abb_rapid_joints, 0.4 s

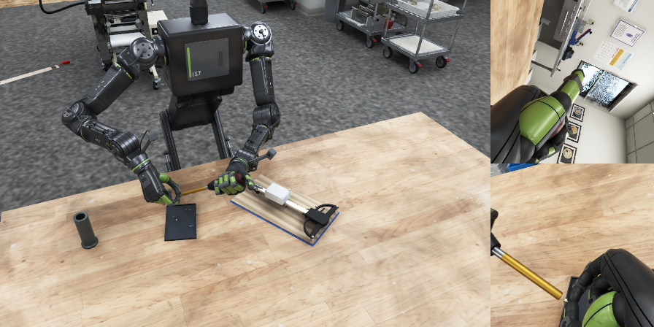R joints 33 56 -33 101 68 -53 64, 538 -240 102, 7 72 -69, 93 -29 -22, 0, tips 19 40 106, 19 52 107, 7 45 63, -10 43 56, -22 42 51. L joints 43 -7 -44 58 38 14 138, 649 -136 251, 29 -58 76, -87 18 47, 0, tips 66 -95 79, 21 -40 77, 5 -34 70, -11 -33 69, -29 -47 76. Torso joints 359. Base. Camera 1402 -387 907, -73 30 -62, 38 93 1
T_ROB_R: MoveAbsJ [32.9,56.1,-32.8,101.3,68.2,-52.8,64.2], vmax, fine, tool0;
T_ROB_R: g_MoveTo 0.0;
T_ROB_R: Set_thumb [18.5,40.5,106.1];
T_ROB_R: Set_index [19.1,52.4,107.1];
T_ROB_R: Set_middle [6.7,45.0,62.9];
T_ROB_R: Set_ring [-10.1,43.3,55.7];
T_ROB_R: Set_little [-21.7,41.8,50.7];
T_ROB_L: MoveAbsJ [43.2,-6.6,-43.7,58.5,37.6,14.4,137.8], vmax, fine, tool0;
T_ROB_L: g_MoveTo 0.0;
T_ROB_L: Set_thumb [66.2,-94.8,78.8];
T_ROB_L: Set_index [21.4,-40.2,77.0];
T_ROB_L: Set_middle [4.8,-33.8,69.5];
T_ROB_L: Set_ring [-11.1,-33.2,68.7];
T_ROB_L: Set_little [-28.8,-46.9,76.2];
Set_torso [358.9];
Set_base [0.0,0.0,0.0];

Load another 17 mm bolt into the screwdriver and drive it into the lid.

T_ROB_R: Set_thumb [19.7,47.3,101.9];
T_ROB_R: Set_index [19.1,49.4,106.0];
T_ROB_R: Set_ring [-10.0,42.9,55.6];
T_ROB_R: Set_little [-21.3,41.7,50.7];
T_ROB_L: MoveAbsJ [43.1,-6.6,-43.5,58.7,37.7,14.0,137.6], vmax, fine, tool0;
T_ROB_L: Set_thumb [64.0,-95.8,80.3];
T_ROB_L: Set_index [21.7,-40.9,73.7];
T_ROB_L: Set_middle [4.9,-35.5,65.4];
T_ROB_L: Set_ring [-11.1,-34.8,65.4];
T_ROB_L: Set_little [-28.9,-46.6,74.6];
Set_base [-0.1,-0.2,0.0];
